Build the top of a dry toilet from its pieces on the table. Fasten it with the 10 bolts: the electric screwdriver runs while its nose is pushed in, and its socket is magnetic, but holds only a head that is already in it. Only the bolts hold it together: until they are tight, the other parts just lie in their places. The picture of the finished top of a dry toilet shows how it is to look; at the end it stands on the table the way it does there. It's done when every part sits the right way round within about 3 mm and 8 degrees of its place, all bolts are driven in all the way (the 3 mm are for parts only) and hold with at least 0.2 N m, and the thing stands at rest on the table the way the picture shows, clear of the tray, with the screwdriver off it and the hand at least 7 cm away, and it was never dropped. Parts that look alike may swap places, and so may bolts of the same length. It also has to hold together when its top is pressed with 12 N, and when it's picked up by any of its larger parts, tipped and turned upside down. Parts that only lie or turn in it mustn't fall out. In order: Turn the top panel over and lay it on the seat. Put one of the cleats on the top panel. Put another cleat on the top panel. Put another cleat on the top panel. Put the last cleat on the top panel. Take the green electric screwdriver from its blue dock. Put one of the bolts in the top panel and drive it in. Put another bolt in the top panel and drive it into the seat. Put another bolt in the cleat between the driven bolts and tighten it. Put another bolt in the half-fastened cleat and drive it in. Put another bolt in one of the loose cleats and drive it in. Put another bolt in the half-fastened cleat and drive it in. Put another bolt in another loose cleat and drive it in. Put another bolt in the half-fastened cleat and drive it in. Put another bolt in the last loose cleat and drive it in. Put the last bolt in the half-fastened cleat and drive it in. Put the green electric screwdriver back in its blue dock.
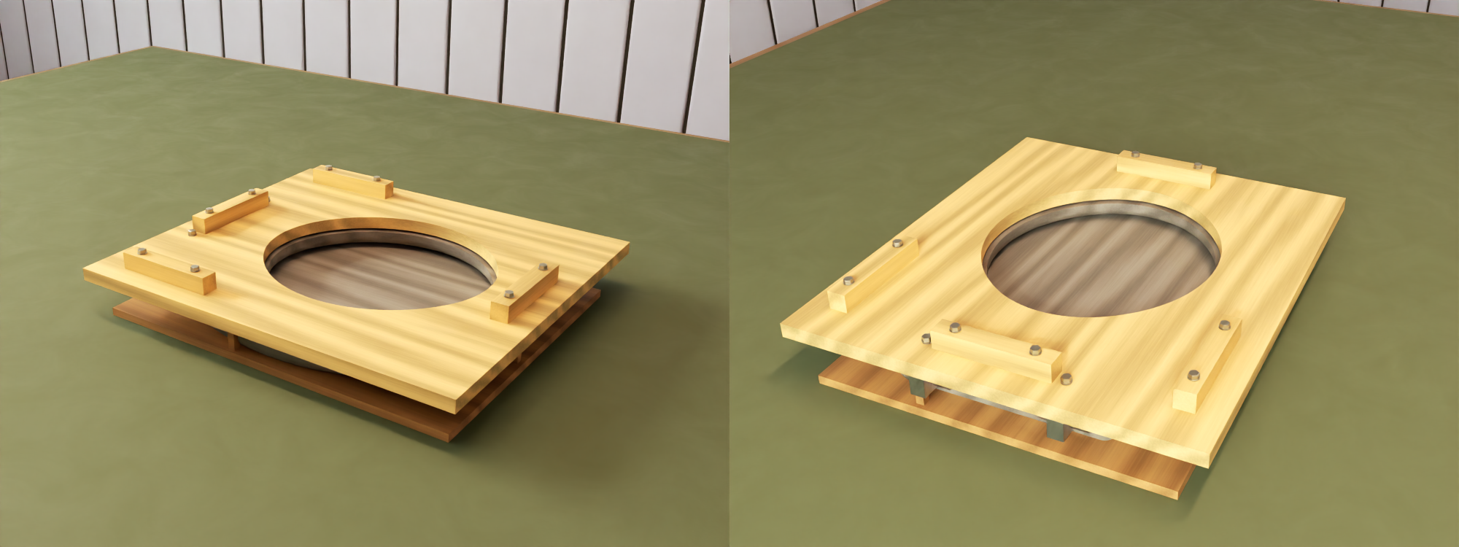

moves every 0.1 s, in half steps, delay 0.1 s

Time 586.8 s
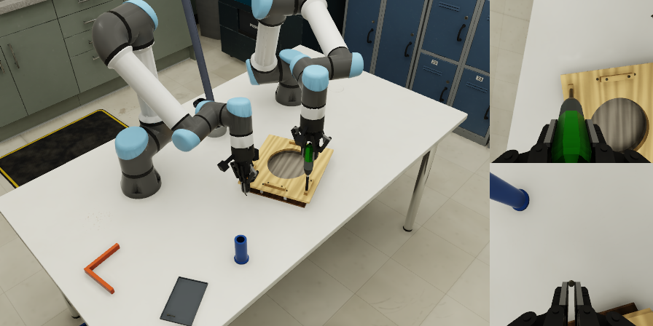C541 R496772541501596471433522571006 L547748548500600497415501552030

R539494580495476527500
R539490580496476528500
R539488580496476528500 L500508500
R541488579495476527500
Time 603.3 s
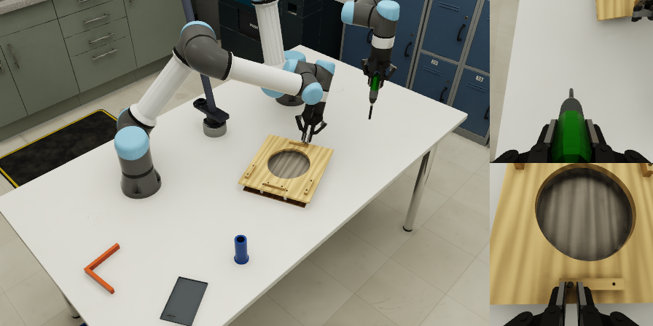C541 R553784615476588458409494540011 L618735636500600498415501553030

hold
hold
hold
hold
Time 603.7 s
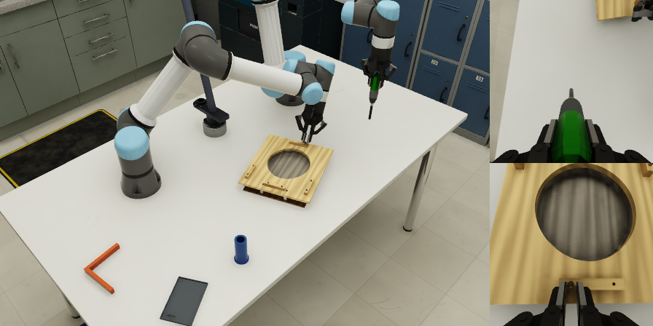C541 R553784615476588458409494540011 L618735636500600498415501553030

hold
hold
R500492500
R500480500
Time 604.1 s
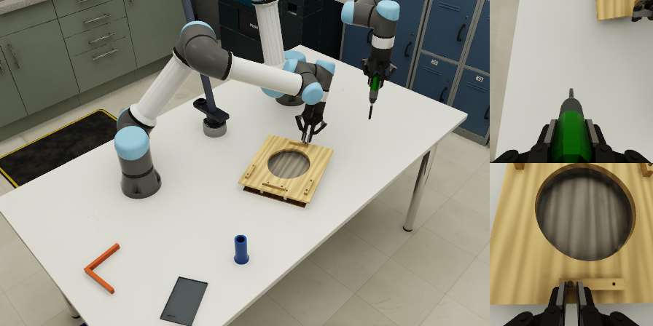C541 R553784615476588458409494540011 L618736636500600498415501553030

R500472500500496500495
R496472503497488501500
R491480504496480500500
R486492501495472497500
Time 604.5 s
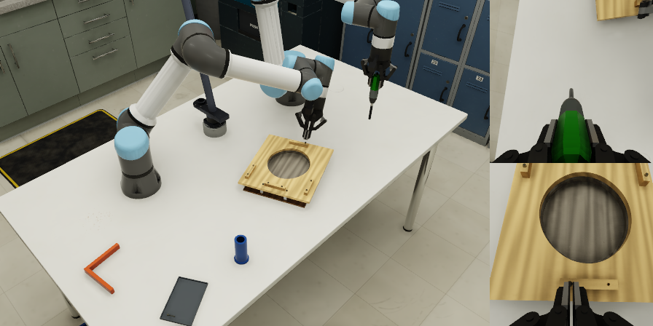C541 R553778616478587456406494535003 L618736636500600498415501553030

R484500500495466497500
R483502502495462497500
R483500502493462496500 L495498497
R483500502493464496500 L483498493
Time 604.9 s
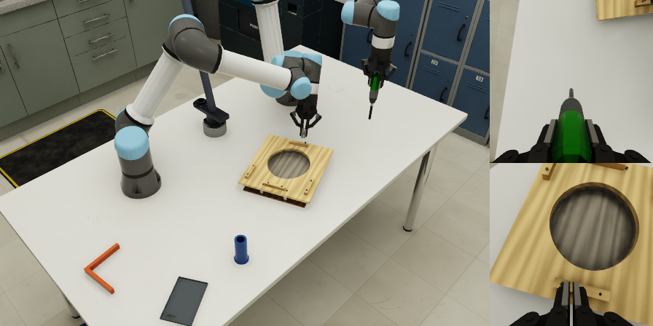C541 R550778616490586450401497514003 L618736636500600498415501553030

R484502505495464497500 L460498485
R483502502495464497500 L434498478
R483502502496464495500 L415498472
R485502503494464494500 L408498469
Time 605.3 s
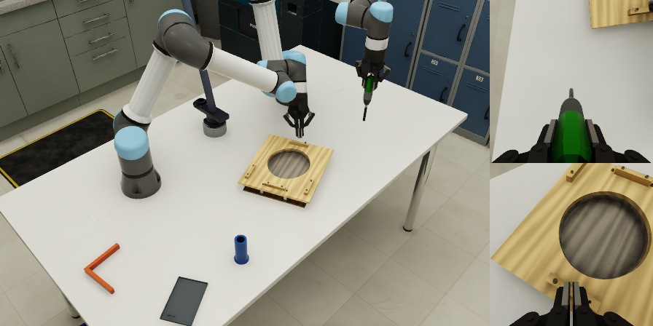C541 R545778616508583445401499483003 L607736632500600499415501552030

R484502505493464496500 L406498468
R482502504495464497500 L404498471
R484500505495464497500 L402498472
R484502505495466497500 L403496473
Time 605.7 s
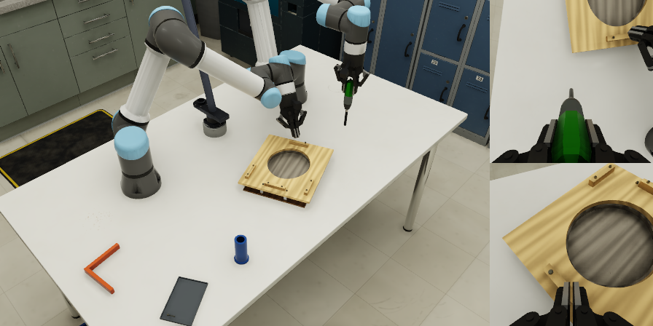C541 R542779617525581447410500457003 L586736625500600499415501552030

R486508504495474497500 L406494472
R493514501496482498500 L408496469
R498520499498490499500 L409500467
R500522500 L406500468
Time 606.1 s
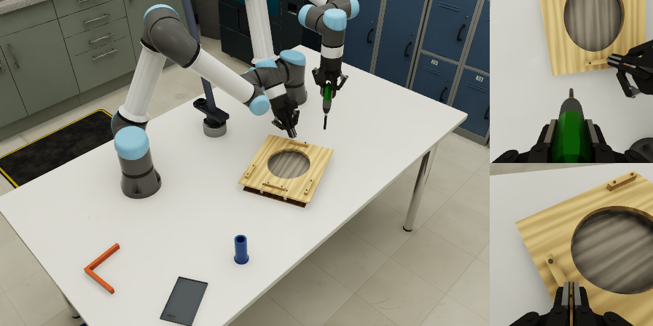C541 R540781618536579450419500442003 L566735618500600499415501552030

R501516503 L421506473
R500508500 L454520484
L481522492
hold
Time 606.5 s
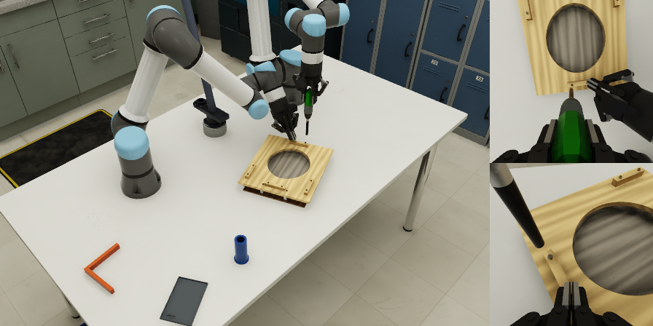C541 R540783618536579450419500441002 L552738613500600499415500553030

hold
hold
hold
hold
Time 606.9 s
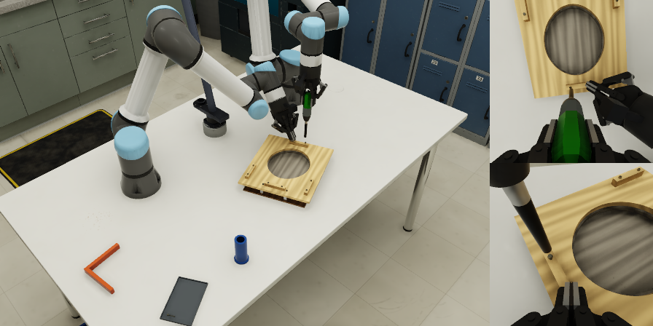C541 R540783618536578450419500441000 L552739613499600498415500553030

hold
hold
hold
hold
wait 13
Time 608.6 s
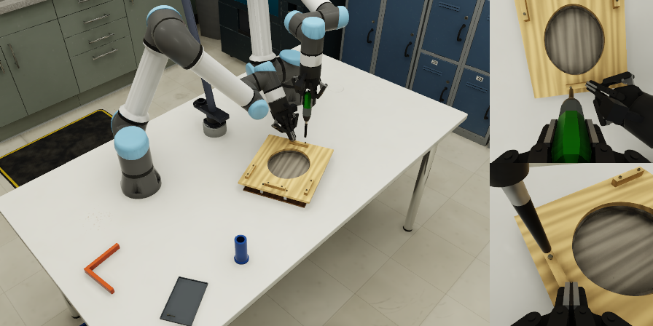C541 R540783618536579450419500441000 L552739613499600498415500553030

hold
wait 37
R500504500 L500504500
L503514499
L504520500
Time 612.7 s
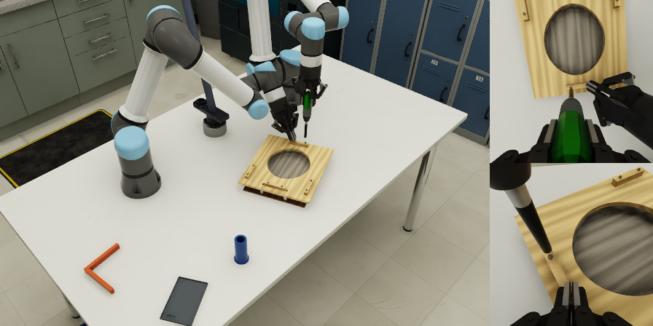C541 R540783618536578450419500441001 L552740613499600498415500553030

R500506500 L503520499
L500518500
L500514500
R501504498 L501508498
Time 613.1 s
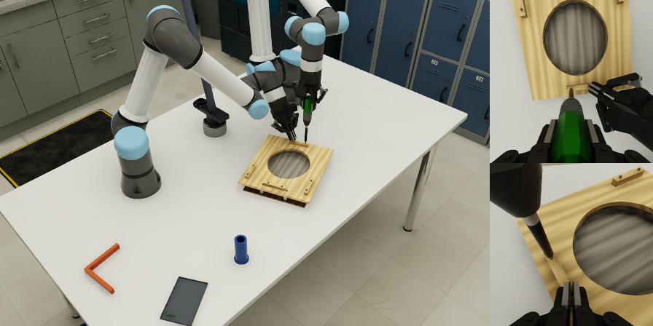C541 R540783618536578450419500441002 L552745613499600498415500553030

hold
hold
R499506497
R498504499
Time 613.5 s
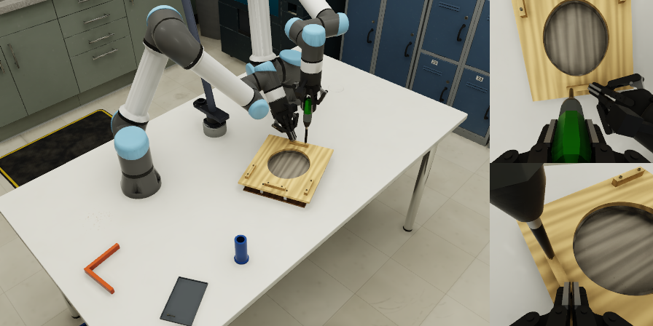C541 R540783618536578450419500441001 L553745613499600498415500553030

hold
hold
hold
R501506498
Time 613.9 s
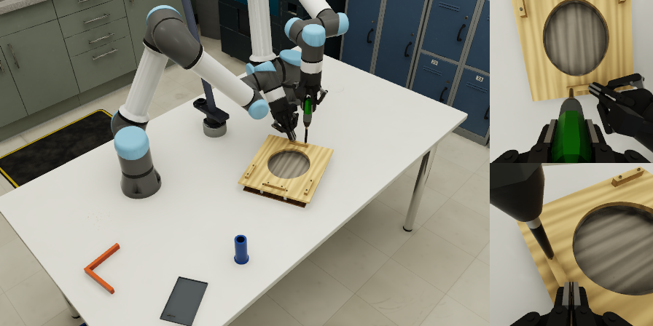C541 R540783618536578450419500441001 L553745613499600498415500553030

hold
R500504500
R500506500
hold
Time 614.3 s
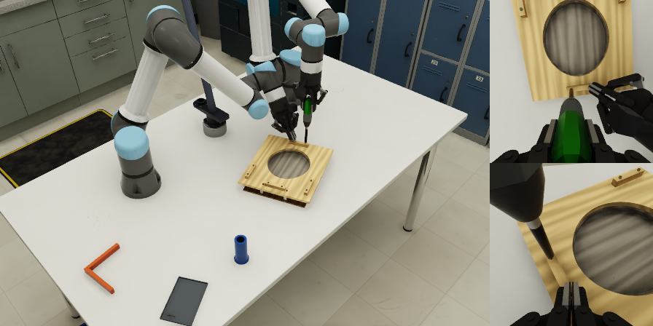C541 R540783618536578450419500441002 L553745613499600498415500553030

R498504499
R499506497
R501506498
R500504500
